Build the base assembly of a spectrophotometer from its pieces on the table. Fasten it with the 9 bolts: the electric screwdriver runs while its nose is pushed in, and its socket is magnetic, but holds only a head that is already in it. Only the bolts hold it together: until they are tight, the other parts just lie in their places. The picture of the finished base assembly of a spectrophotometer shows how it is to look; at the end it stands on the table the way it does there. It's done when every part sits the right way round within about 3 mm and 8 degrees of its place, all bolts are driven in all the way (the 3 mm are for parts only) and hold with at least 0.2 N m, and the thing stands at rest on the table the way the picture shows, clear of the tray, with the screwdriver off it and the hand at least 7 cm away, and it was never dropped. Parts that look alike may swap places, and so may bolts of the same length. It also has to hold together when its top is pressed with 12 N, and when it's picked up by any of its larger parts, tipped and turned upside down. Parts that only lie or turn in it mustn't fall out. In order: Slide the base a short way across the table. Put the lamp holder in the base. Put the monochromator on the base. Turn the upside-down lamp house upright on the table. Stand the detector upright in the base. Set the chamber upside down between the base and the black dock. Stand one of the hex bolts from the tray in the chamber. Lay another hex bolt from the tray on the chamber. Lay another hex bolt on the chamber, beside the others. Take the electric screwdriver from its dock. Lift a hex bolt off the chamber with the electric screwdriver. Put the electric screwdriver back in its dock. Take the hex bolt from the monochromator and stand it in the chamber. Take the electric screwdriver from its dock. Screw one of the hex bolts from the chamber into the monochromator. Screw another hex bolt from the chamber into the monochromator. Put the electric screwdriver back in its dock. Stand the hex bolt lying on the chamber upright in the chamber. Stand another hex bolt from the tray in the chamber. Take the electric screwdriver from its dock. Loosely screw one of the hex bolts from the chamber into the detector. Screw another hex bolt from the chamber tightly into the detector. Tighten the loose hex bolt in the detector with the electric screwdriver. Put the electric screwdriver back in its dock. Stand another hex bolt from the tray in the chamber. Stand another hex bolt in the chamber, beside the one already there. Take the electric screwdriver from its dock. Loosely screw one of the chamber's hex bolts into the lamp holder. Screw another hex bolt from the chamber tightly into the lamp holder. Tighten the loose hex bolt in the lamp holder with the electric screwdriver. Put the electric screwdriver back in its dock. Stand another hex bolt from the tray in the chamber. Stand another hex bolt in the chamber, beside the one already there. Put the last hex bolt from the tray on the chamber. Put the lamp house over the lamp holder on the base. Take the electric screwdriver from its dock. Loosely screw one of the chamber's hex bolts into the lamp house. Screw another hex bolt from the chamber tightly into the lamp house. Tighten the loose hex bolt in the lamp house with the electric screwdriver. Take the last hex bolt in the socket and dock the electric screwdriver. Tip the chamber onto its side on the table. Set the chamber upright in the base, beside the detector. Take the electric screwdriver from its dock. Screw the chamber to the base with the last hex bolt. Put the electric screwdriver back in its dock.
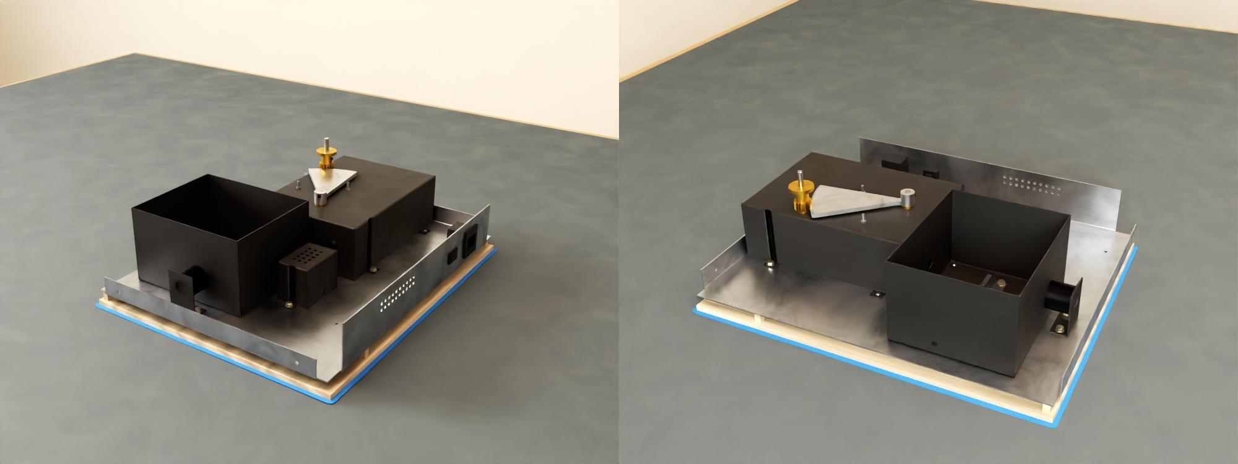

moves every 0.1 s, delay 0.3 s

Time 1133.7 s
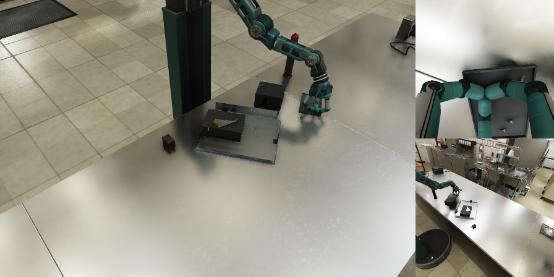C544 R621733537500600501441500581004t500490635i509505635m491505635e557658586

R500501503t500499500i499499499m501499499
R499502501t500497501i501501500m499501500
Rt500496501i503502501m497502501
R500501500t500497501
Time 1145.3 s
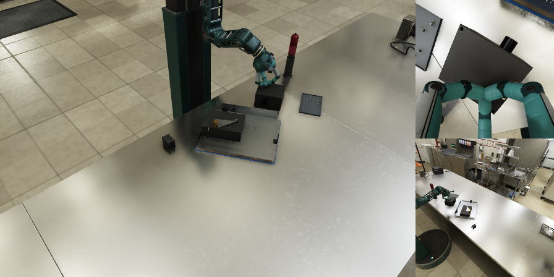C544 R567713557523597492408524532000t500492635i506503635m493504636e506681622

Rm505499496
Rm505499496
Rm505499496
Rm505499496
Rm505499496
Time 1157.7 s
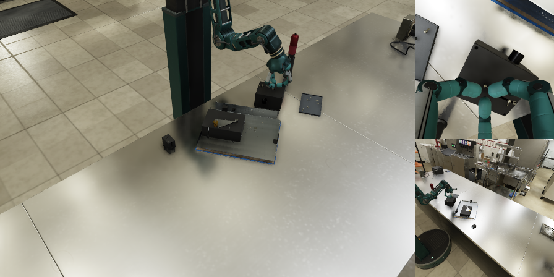C544 R575713552500600501407500537012t500485636i513507636m487507636e519679605

R500505500
hold
hold
hold
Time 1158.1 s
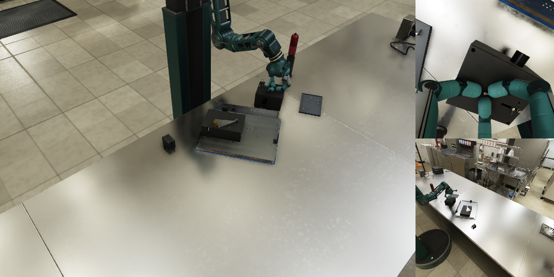C544 R575716552500600500407500538012t500486636i512507636m487507636e518680606

Rm500500501
Rt500500501i500500501
hold
Rt500501500i499499500m501499500
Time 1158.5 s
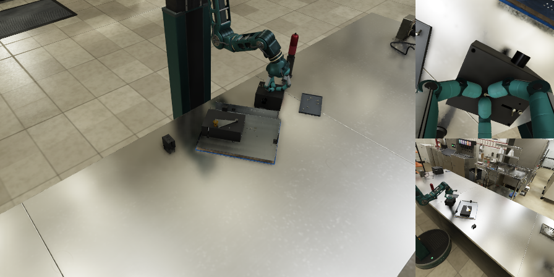C544 R575716552500600500407500538012t500486636i512507636m487507636e518680606

Rt500505497i493496496m507496496
Rt500508495i489493492m511493492
Rt500509494i489493491m511493491
Rt500505498i493496496m507496496
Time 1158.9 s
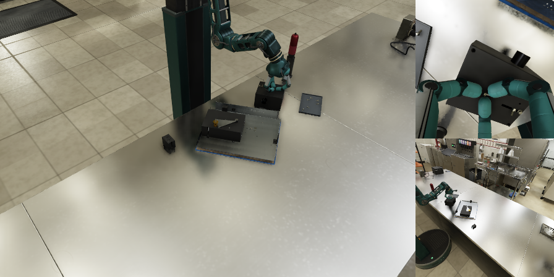C544 R575716552500600500407500538011t500486636i512507636m488507636e518680606

Rt500503499i494497497m506497497
Rt500505497i492495494m508495494
Rt500506496i490494492m510494492
hold
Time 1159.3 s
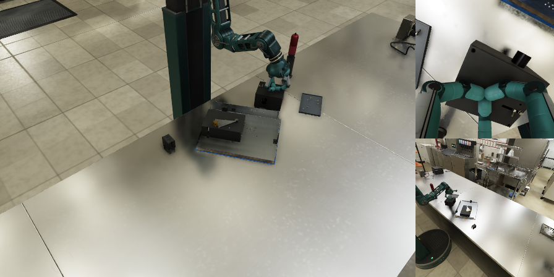C544 R575717552500600500407500538001t500491634i508504634m492505634e518680606

Rt500508495i489494491m511493491
hold
hold
hold
hold
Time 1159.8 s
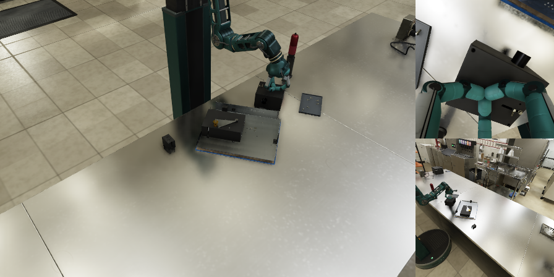C544 R575717552500600500407500538001t500491634i507504634m492505635e518680606

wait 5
R500498500
R500494500
R500488500
R500483500
R495485502499499497500
R488492506497498492500
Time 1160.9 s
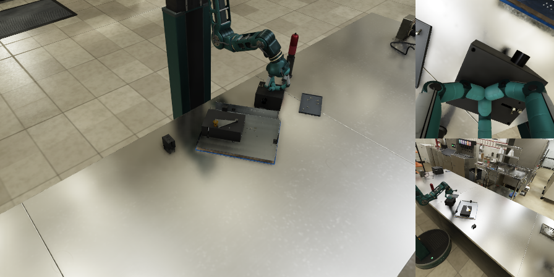C544 R575715552500600500407500537001t500491635i507504635m492505635e519680606

R484500510496497488500
R483505511496497487500
R486507509497498489500
R490507506497498492500
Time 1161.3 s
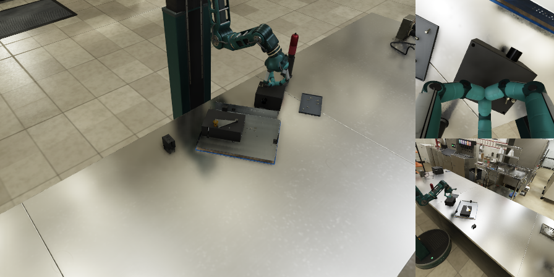C544 R572710554508600497407508535001t500491635i507504635m492505635e513681611

R495505504498499496500
hold
hold
hold
